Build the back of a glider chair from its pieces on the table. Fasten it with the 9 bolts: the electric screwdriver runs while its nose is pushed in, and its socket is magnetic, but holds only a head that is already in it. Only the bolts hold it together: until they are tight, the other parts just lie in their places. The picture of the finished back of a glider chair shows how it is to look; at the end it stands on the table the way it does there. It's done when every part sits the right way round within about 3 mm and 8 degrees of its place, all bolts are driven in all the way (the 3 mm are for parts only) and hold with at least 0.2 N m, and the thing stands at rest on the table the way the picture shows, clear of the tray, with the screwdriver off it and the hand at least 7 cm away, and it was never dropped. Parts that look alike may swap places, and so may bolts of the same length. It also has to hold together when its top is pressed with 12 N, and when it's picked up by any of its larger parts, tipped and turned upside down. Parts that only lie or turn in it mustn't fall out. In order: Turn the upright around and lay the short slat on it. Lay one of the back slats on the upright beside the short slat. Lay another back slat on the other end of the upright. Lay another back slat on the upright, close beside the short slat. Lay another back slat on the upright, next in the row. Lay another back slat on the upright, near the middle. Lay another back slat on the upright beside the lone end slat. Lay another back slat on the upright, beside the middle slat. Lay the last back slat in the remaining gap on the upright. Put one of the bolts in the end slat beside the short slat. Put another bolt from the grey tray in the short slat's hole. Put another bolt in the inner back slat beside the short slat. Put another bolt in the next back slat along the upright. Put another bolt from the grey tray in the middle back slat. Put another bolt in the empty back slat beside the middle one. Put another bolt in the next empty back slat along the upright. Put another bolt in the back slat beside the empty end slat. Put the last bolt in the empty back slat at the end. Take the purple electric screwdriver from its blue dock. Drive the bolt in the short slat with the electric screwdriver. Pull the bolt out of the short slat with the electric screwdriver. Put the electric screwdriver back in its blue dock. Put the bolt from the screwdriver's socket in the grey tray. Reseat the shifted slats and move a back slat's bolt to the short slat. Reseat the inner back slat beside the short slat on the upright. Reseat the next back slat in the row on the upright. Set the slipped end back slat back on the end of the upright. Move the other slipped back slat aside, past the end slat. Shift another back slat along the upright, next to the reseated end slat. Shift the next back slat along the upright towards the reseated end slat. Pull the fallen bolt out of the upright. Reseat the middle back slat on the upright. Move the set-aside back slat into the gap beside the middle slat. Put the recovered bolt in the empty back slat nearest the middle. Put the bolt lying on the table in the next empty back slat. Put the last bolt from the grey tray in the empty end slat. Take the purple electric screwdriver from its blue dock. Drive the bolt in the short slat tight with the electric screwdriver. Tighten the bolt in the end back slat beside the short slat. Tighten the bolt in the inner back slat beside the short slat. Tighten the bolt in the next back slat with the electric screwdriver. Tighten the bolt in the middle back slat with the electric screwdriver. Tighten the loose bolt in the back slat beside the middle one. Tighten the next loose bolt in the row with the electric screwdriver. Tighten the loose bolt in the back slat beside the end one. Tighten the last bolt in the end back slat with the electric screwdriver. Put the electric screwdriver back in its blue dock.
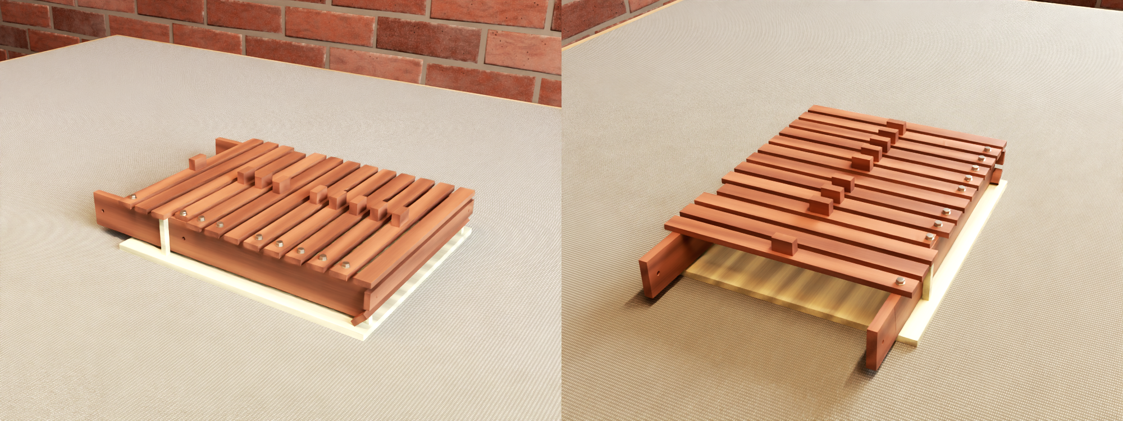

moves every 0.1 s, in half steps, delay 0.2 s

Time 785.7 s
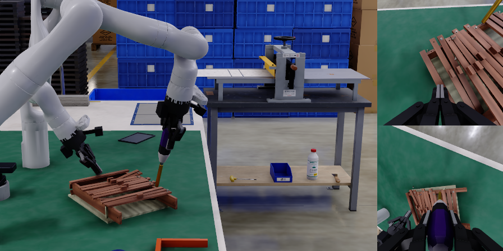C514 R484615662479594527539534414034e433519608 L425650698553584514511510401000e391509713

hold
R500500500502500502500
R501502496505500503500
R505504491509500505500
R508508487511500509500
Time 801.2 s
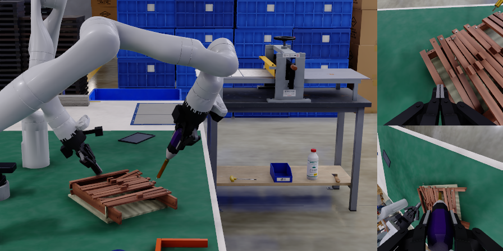C514 R492612651465581547532557425034e446533594 L425650698553584514511510401000e391509713

hold
hold
hold
hold
hold
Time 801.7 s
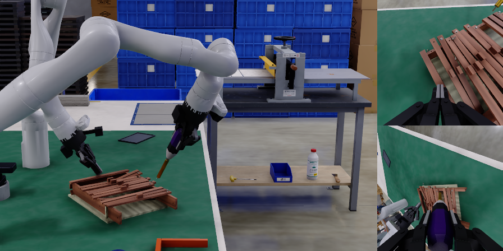C514 R492612651465581547532557425034e446533594 L425650698553584514511510401000e391509713

hold
hold
hold
hold
hold
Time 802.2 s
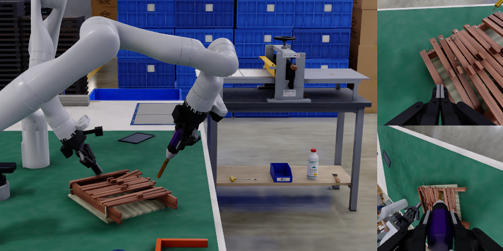C514 R492612651465581547532557425034e446533594 L425650698553584514511510401000e391509713

hold
hold
hold
hold
hold
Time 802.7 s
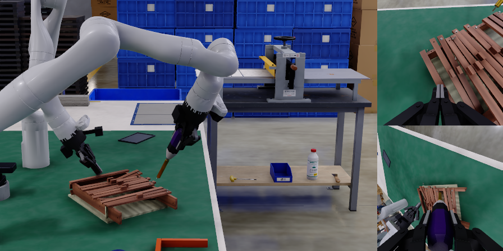C514 R492612651465581547532557425034e446533594 L425650698553584514511510401000e391509713

hold
hold
hold
hold
hold
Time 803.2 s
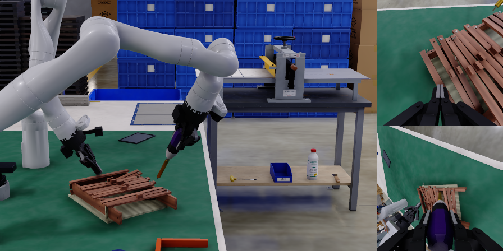C514 R492612651465581547532557425034e446533594 L425650698553584514511510401000e391509713

hold
hold
hold
hold
hold
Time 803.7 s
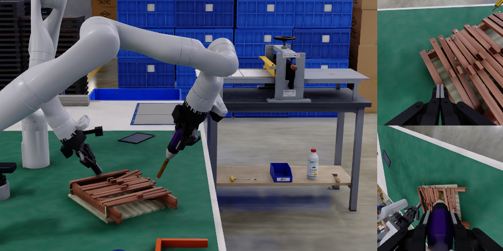C514 R492612651465581547532557425034e446533594 L425650698553584514511510401000e391509713

hold
hold
hold
hold
hold
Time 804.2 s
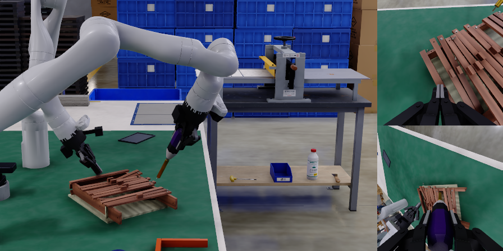C514 R492612651465581547532557425034e446533594 L425650698553584514511510401000e391509713

hold
hold
hold
hold
hold
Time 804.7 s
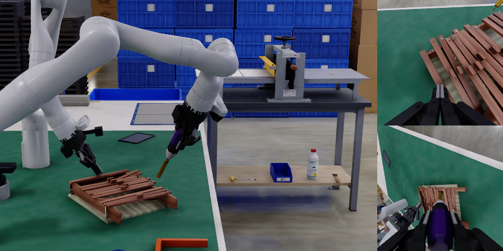C514 R492612651465581547532557425034e446533594 L425650698553584514511510401000e391509713

hold
hold
hold
hold
hold
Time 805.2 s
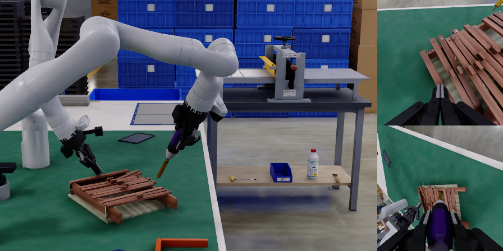C514 R492612651465581547532557425034e446533594 L425650698553584514511510401000e391509713

hold
hold
hold
hold
hold
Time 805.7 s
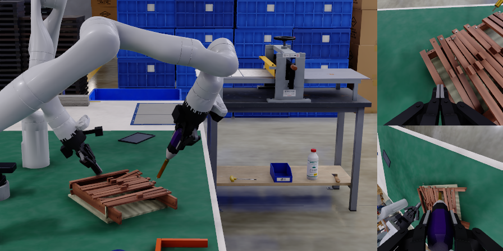C514 R492612651465581547532557425034e446533594 L425650698553584514511510401000e391509713

hold
R500482500500500502500 L500504502
R498464502503500504500 L500492502
R488454514505500503500 L500476502
R471460526505500503500 L500462498
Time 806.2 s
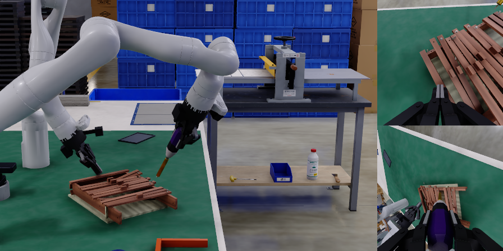C514 R492611651465581547532557425034e446533595 L425650698552584515511510401000e391509714

R457474536505498503500 L500468498
R453492539505498503500 L500478500
R451504541507500505500 L500486500
R449504541507502505500 L500492498
R447502542506500503500
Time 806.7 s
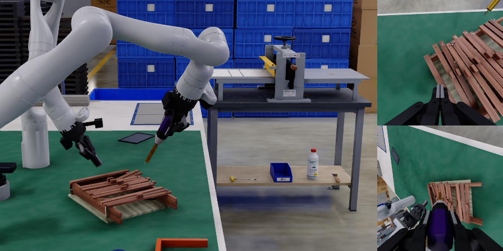C514 R482603659462578550530561427034e441527595 L425643699552584515511511401000e389504720

R448506544505500503500
R451506541505500503500 L500500500
R453504537505500503500
R463502527505500503500
R474502518
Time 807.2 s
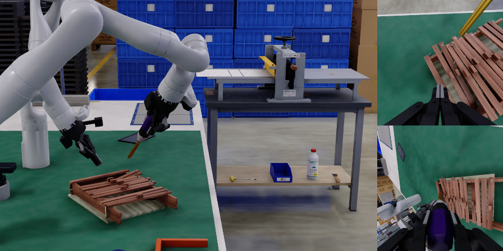C514 R469605670460574554528566430034e436521596 L425642698552584515511511401000e389504721

R487500510502500502500
R493498507
hold
hold
R500498500
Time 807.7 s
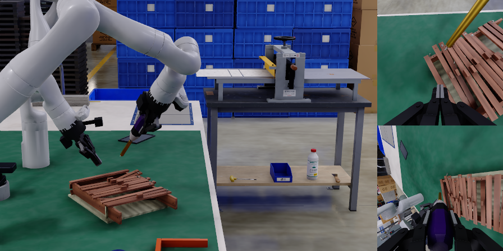C514 R464606674459573555527568431034e433519597 L425642698552584515511511401000e389504721

hold
hold
hold
hold
hold
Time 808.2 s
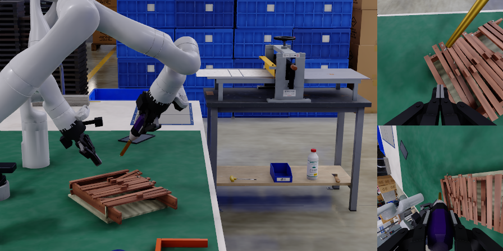C514 R463606674459572555527568431034e433519597 L425642698552584515511511401000e389504721

hold
hold
hold
hold
hold
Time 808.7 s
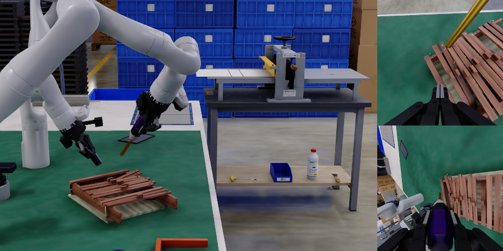C514 R463606674459572555527568431034e433519597 L425642698552584515511511401000e389504721

hold
hold
hold
hold
hold
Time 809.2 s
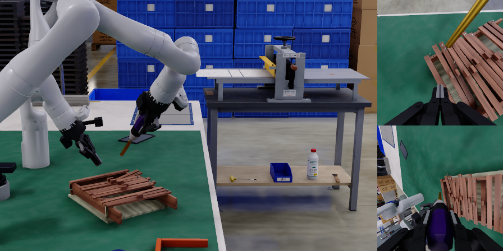C514 R463606674459572555527568431034e433519597 L425642698552584515511511401000e389504721

hold
hold
hold
hold
hold
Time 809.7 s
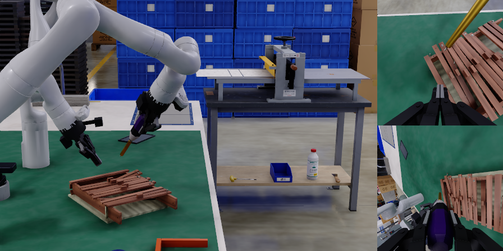C514 R463606674459572555527568431034e433519597 L425642698552584515511511401000e389504721

hold
hold
hold
hold
hold
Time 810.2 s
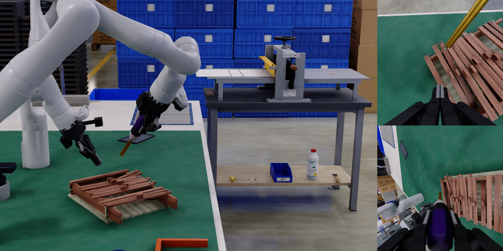C514 R463606674459572555527568431034e433519597 L425642698552584515511511401000e389504721

hold
hold
hold
hold
hold
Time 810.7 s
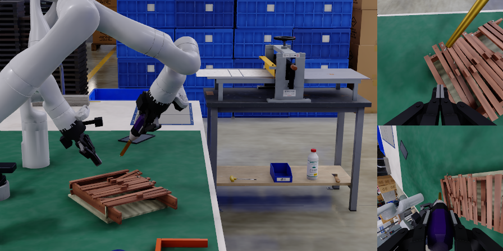C514 R463606674459572555527568431034e433519597 L425642698552584515511511401000e389504721

hold
hold
hold
hold
hold
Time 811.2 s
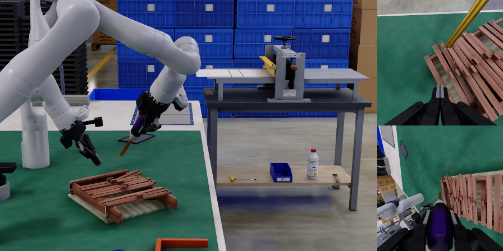C514 R463606674459572555527568431034e433519597 L425642698552584515511511401000e389504721

hold
hold
hold
hold
hold
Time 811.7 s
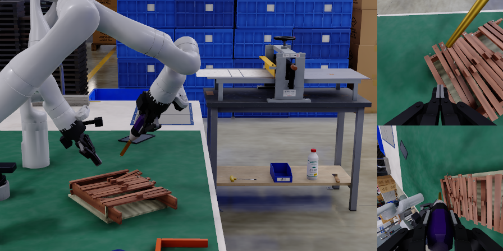C514 R463606674459572555527568431034e433519597 L425642698552584515511511401000e389504721

hold
hold
hold
hold
hold
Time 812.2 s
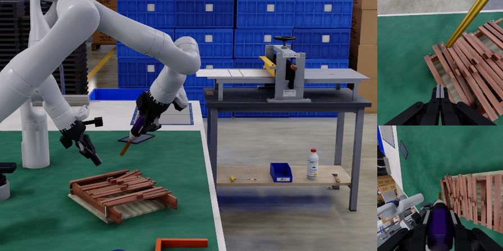C514 R463606674459572555527568431034e433519597 L425642698552584515511511401000e389504721

hold
hold
hold
hold
hold
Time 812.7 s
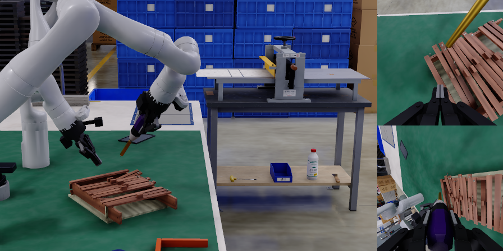C514 R463606674459572555527568431034e433519597 L425642698552584515511511401000e389504721

hold
R500498500502498500500
R501498504505492495500
R499498508509486491500
R499498510510482486500
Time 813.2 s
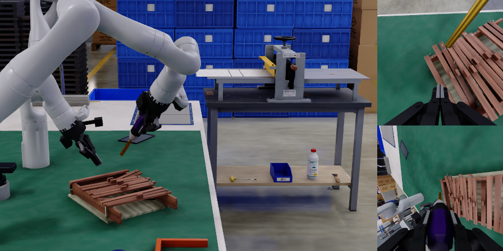C514 R463606674459572555527568432034e433519597 L425642698552584515511511401000e389504721

R499496508512480484500
R499496508514478484500
R499496510514476484500
R500496512516476484500
R498494512516474482500
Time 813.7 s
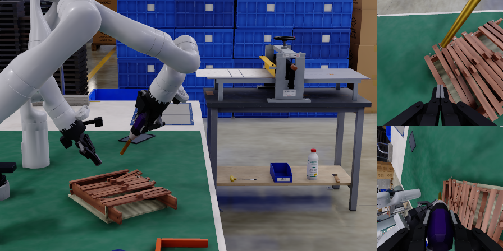C514 R463605677458572555549569447034e434520596 L425642698552584515511511401000e389504721

R500494512515474480500
R498494514517472479500
R500494512517472479500
R500496512517472479500
R500494512517470479500
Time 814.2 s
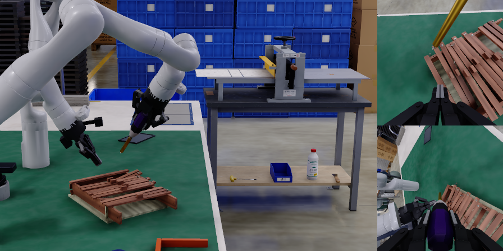C514 R463605680458572555572564472034e436521595 L425642698552584515511511401000e389504721

R498494514517470479500
R498494514518472481500
R500496514518472481500
R500496512516474482500
R498494512516474482500
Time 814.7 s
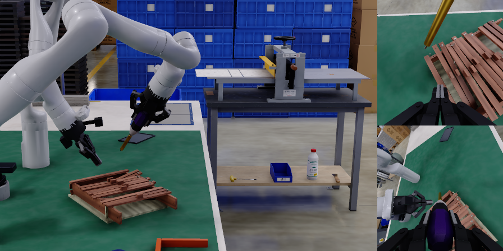C514 R463604684456571555586550503034e438523594 L425642698552584515511511401000e389504721

R498492512516476482500
R499494510514476484500
R499496508514478484500
R499498510512480486500
R499496508510482486500
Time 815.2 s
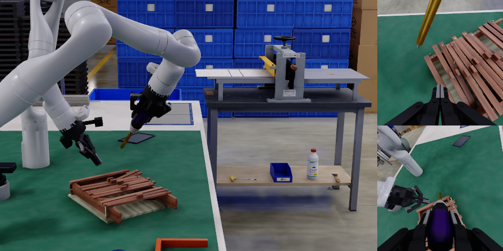C514 R463603687456571554590533530034e440525594 L425642698552584515511511401000e389504721

R499496506509486489500
R499496504505492495500
R502498500502498500500
hold
hold
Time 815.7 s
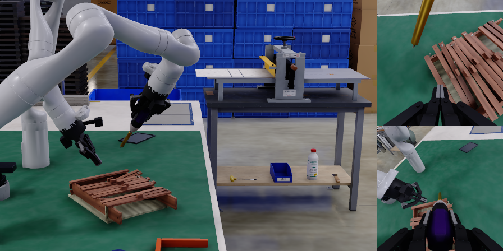C514 R462602689456572554588522543034e441527594 L425642698552584515511511401000e389504721

R500498500
hold
hold
hold
hold
hold
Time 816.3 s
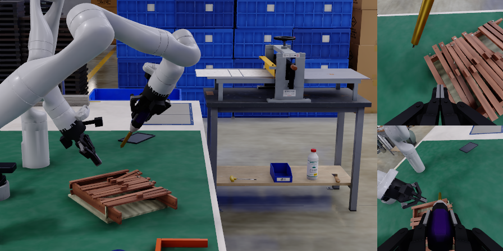C514 R462602689456571554588522543034e441527594 L425642698552584515511511401000e389504721

hold
hold
hold
hold
hold
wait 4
